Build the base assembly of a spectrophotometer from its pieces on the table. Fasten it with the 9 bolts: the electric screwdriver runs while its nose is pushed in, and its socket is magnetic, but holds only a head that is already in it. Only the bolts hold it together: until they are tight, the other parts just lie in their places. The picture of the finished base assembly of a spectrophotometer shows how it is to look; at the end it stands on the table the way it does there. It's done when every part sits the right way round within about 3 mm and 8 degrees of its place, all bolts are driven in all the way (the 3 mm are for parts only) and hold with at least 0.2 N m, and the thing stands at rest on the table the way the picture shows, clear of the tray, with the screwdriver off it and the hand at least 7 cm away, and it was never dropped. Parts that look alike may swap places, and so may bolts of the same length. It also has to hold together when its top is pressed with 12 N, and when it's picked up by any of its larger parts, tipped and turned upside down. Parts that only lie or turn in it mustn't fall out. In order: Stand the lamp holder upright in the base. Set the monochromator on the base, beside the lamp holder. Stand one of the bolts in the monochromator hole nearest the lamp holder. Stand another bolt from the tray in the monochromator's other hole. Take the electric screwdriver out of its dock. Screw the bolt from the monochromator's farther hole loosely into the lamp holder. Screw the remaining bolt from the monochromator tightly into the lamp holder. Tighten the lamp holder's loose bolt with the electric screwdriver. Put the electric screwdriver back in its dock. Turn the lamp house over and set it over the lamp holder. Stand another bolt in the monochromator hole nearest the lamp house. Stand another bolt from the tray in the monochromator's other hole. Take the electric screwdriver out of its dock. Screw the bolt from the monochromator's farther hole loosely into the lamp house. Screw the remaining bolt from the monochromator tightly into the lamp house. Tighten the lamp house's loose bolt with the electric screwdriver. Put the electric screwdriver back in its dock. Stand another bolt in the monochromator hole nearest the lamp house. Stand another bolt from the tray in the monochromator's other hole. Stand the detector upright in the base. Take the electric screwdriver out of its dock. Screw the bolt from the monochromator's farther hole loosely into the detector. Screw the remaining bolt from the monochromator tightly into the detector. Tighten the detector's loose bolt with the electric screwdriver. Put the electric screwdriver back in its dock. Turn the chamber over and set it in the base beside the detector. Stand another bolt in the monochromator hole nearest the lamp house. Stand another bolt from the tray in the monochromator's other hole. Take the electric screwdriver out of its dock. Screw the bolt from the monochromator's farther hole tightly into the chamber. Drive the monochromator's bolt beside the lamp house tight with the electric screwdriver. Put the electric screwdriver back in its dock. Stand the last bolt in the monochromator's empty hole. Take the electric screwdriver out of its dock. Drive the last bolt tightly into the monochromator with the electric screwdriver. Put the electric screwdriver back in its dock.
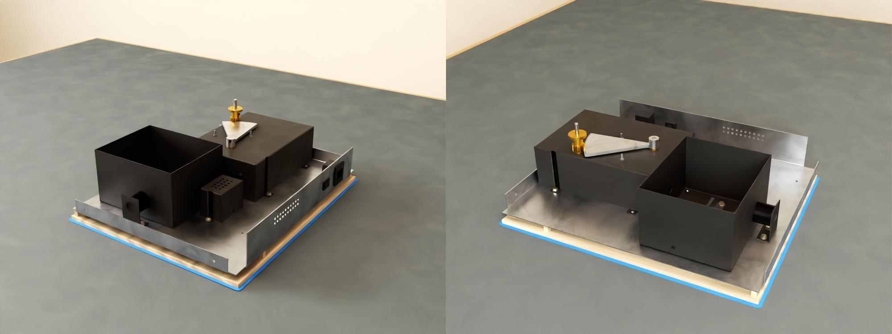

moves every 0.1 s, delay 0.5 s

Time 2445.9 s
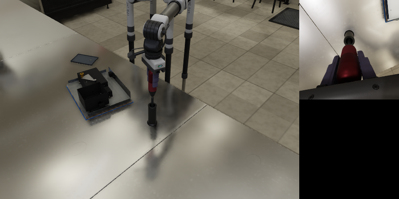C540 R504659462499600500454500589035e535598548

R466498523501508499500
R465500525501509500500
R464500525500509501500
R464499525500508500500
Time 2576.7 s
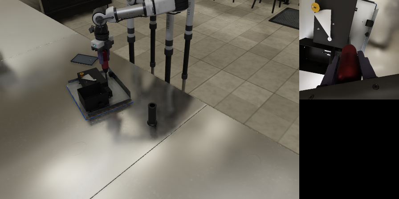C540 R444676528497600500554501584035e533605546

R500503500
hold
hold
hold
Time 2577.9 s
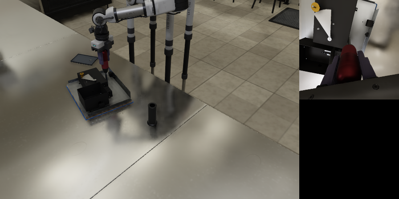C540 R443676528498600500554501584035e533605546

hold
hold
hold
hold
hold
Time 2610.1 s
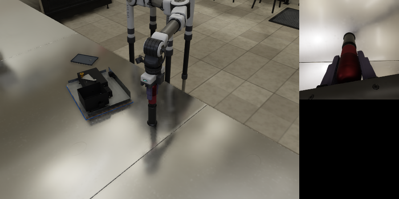C540 R504678462499600500554500584035e536616547

hold
hold
hold
hold
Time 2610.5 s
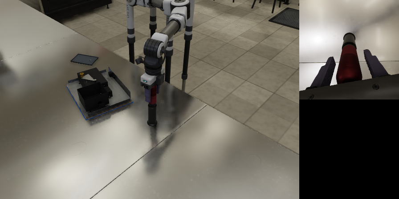C540 R504679462499600501554500584060e536616547

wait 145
R500496500
R500491500
R500483500
R500476500
R500470500
R499467500
R499469500
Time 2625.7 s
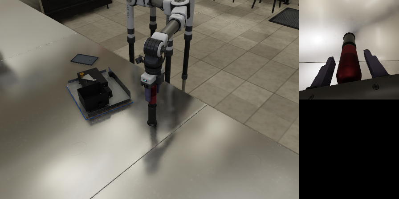C540 R504678462499600501554500584060e536616547

R500473500
R500481500
R501488500
R501495500
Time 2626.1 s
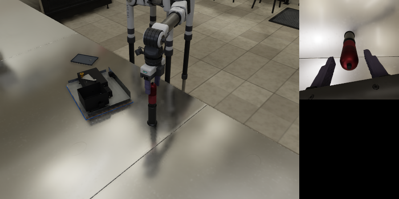C540 R504667462499600500554500584060e536611547

hold
R500500500
hold
hold
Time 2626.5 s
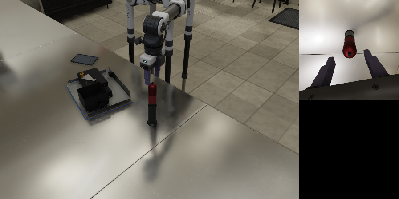C540 R504656463499600500554500584060e535605547

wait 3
B499499500
B497494500
B493487500
B490481500
B487475500
B484470500
B481466500
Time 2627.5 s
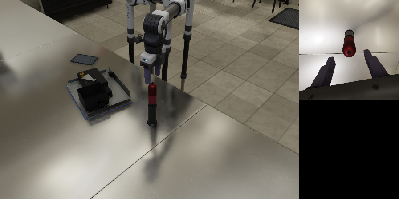C540 R504655463499600501554500584060e535605547

B479463500
B479461500
B478460500
B478460500
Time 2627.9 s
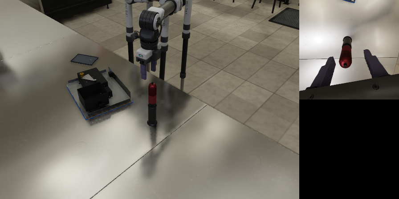C540 R499656472498600501554500584060e531605555

B479461500
B480463500
B482467500
B484471500
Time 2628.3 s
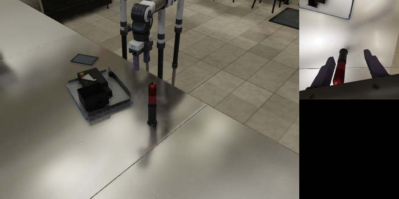C540 R491655489499600500554500584060e523605571

B486475500
B489481500
B493487500
B497494500
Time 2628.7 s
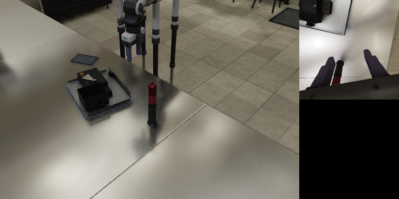C540 R482655506499600500554500584060e514605589

hold
hold
hold
hold
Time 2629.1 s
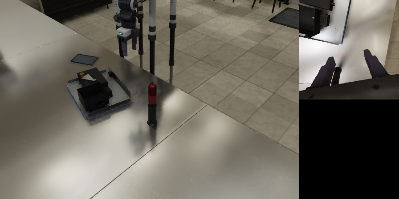C540 R477655517499600500554500584060e508605600

hold
hold
hold
hold
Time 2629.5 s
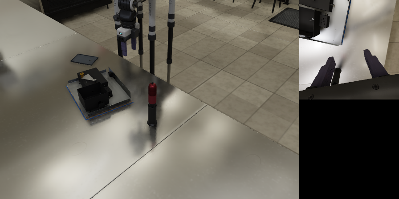C540 R477656517499600501554500584060e507605602

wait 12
R499500501
R496502505500499502500
R493503507500498503500
R495503505e504492505
Re499480504
Re495477504
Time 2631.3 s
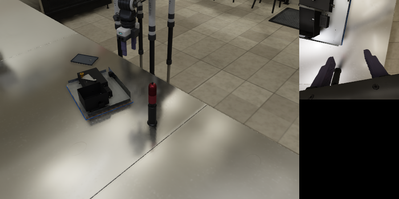C540 R477655517499600501554500584060e507605602

R500500501500500501472e494478504
R493503510500498504500
R483509522499495508500e518495516
R477515532499492511500
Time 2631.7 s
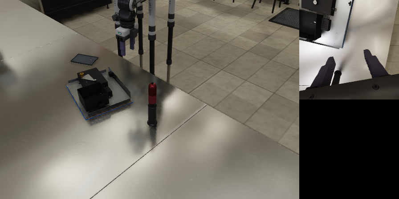C540 R474656519496600500553502585060e509604603

R473516536500492512500
R471518537501492513500
R471520536501492513500
R472522536501492512500
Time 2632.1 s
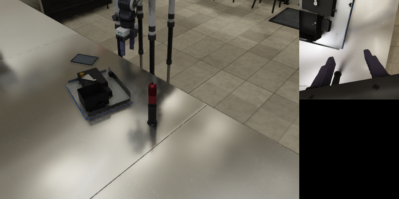C540 R473657521494600500552503586060e508595606

R471523537502492512500
R471523537503492512500
R472523535503492512500e515515516
R473522534502493512500
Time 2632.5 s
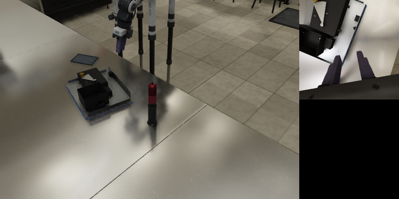C540 R462664536477597497540512591032e519597615

R474521533502493512500
R475521533503493513500
R475522533503494513500
R474523532503494513500
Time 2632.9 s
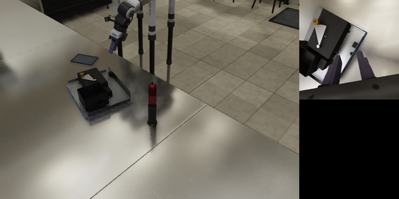C540 R451673550463593496528515595032e528604624

R473523531504494513500
R473523531504495514500
R474523531504495515500
R474524533504495515500
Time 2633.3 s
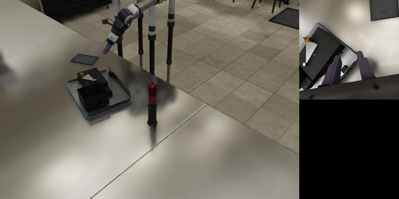C540 R437684566445583493512516598032e533611630

R475527534504495515500
R477527532504496516500
R478524527504497515500
R483518521503498512500
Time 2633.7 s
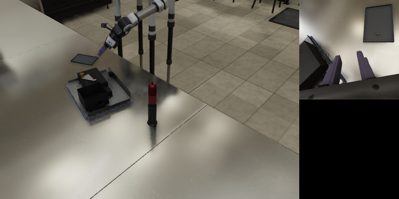C540 R425694580430571492500512599032e536624635

R489512514502498507500
R495506508501499504500
hold
R500501501
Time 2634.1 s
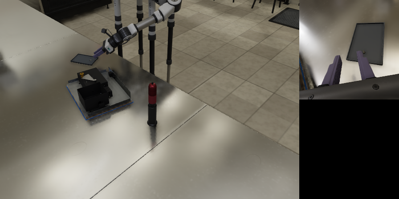C540 R414705594416553490491505599032e537645644

hold
hold
hold
hold
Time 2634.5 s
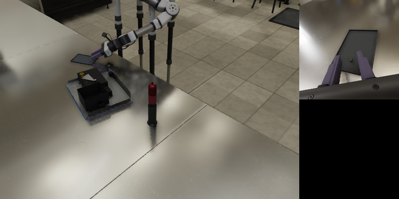C540 R409711600410543488488501599032e534659654

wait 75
R499501499
R498502499501500500480
R496503500
R494505500500499500500
R494506499
R496506499
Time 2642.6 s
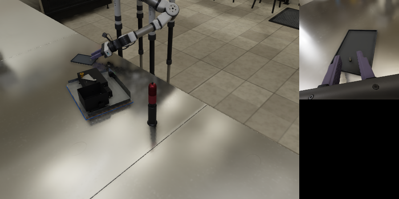C540 R409711601410542489488501599032e534659654

R497505500
R498503500
hold
hold
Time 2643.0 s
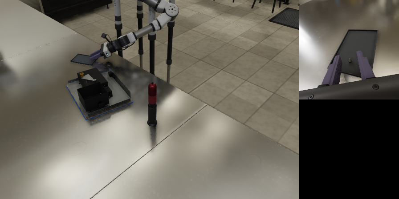C540 R407712600410542489488500599032e533660652

hold
hold
hold
hold
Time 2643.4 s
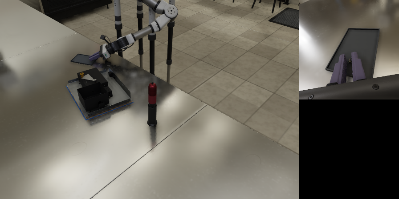C540 R406715600410542488487500599012e532661651

hold
hold
hold
hold
hold
hold
hold
hold
hold
hold
hold
hold
hold
hold
R500501499
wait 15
R500501500
R500503500
R500504500
R500504500
R500500500
hold
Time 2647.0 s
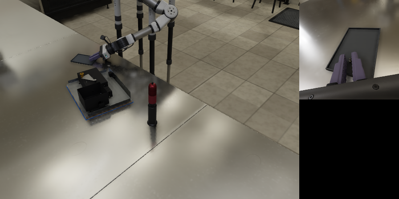C540 R406715600410542488487500599012e532661651

hold
hold
hold
hold
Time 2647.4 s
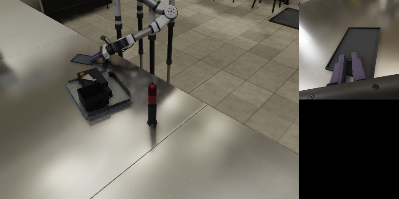C540 R406715600410541488487500599012e532662651

hold
hold
hold
hold
hold
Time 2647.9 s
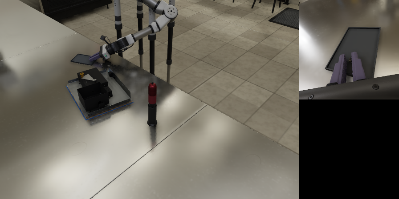C540 R405715600410542488487500599012e532662651

hold
hold
hold
hold
hold
hold
hold
hold
hold
hold
hold
hold
hold
hold
hold
hold
R500499500
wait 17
R501500501
hold
hold
hold
hold
hold
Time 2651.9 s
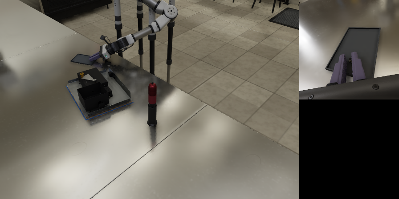C540 R405715600410542488487500599012e532661651

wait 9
R500501500
R500502500
R500503500
R500500500
hold
hold
hold
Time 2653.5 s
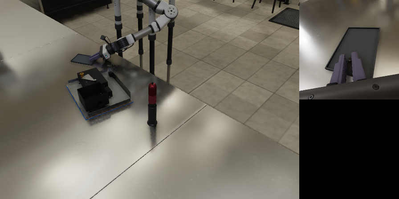C540 R406715600410542488487500599012e532661651

hold
hold
hold
hold
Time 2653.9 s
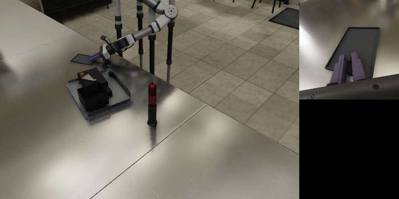C540 R406715600410542488487500599012e532662651

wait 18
R500500500500500500488
hold
hold
hold
hold
hold
hold
hold
hold
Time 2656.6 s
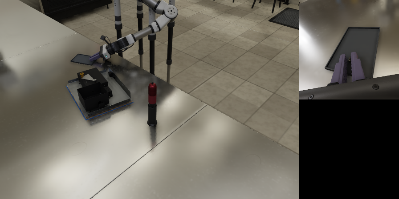C540 R406715600410542488487500599007e532662651

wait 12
R500497500
R500491500e500492500
R500489500
R500493500
hold
hold
hold
hold
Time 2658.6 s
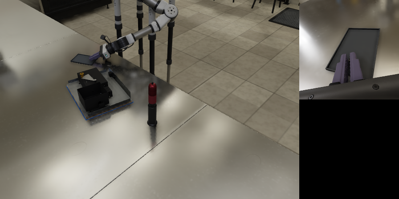C540 R406714600410542488487500599006e532660651

hold
hold
hold
hold
hold
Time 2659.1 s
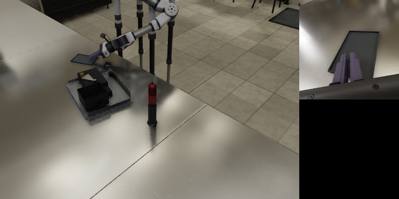C540 R406712600410542488487500599006e533658650

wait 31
R500496500
R500491500
R500483497501500498500
R500474492502499495500
R498473486504499491500e498434445
R496476479505499487500e490443449
R496479473506498484500e484459459
R497483466508496480500
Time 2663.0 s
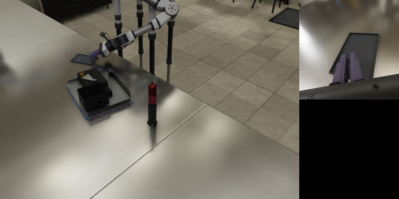C540 R406709600410542488487500599006e533657650

R497485461509495477500
R496488458509494476500
R496490457508494476500
R495492456507493476500
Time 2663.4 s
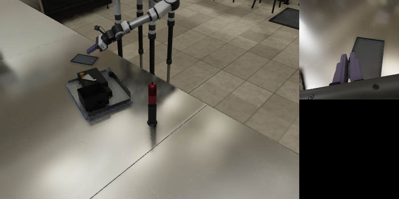C540 R405698593418557490485496599006e532634630

R495494455507493476500
R495497454507493477500
R495500455506492477500
R495505456505492477500
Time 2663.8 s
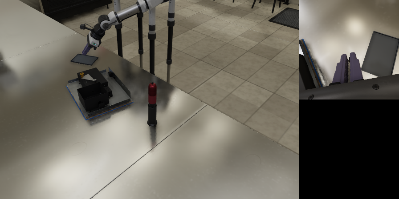C540 R404692576443582495475489596006e519615611

R496511457504493477500
R497519461503494479500
R498525468502495481500
R500530477501497486500
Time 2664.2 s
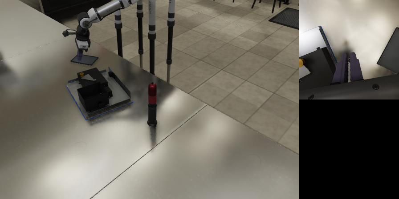C540 R402690558471596501463488592006e496603595

R502532486501498492500
R503528494500499496500
R502519498
R501509500
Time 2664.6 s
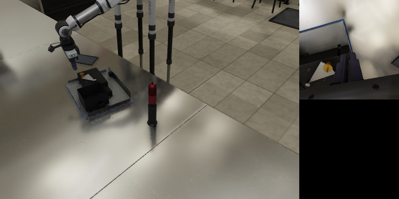C540 R400695538506599508450496586006e468605585

hold
R501501500
hold
hold
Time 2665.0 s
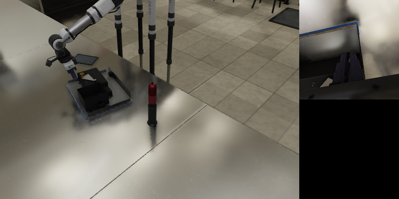C540 R400707533517598510447501585006e453615583

hold
hold
hold
hold
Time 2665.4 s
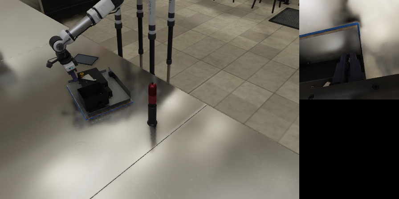C540 R400708533517598509447501585006e453616583

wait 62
R500501500
R501502500
R502504500501500501500
R502505500
R502506500500500501500
R503506500
R503505501500500501500
R502503501
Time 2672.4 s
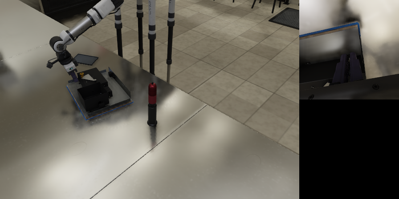C540 R400709533517598509447501585006e453617583

hold
hold
hold
hold
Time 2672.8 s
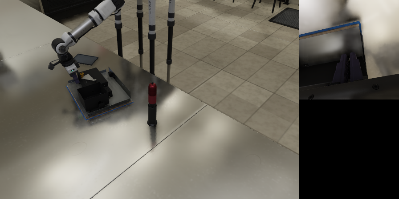C540 R401711533516598510447500585006e455618582

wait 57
R500500501
hold
hold
hold
hold
hold
hold
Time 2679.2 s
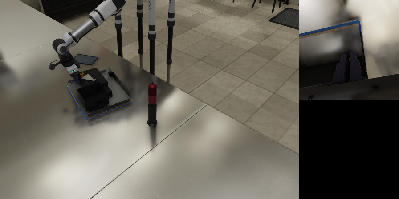C540 R402712534515598510447500585006e455618582

hold
hold
hold
hold
hold
hold
hold
hold
R501500500
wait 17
R500502500
R500505500
R500506500
R500505500e501507500
hold
R500500500
hold
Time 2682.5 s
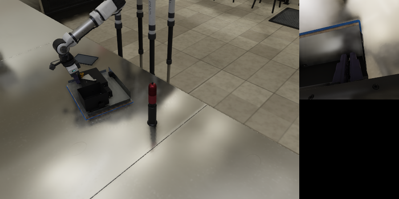C540 R402712534515598510447500585006e456618583

hold
hold
hold
hold
